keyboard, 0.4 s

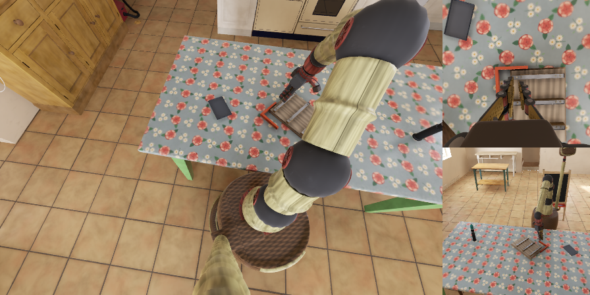R 335 714 607, -15 98 14, 75 2 67, 11. Base. Camera 1623, 0 91 40, 100 0 0

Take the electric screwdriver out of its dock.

> d1 s1 B -21 -40 0.0
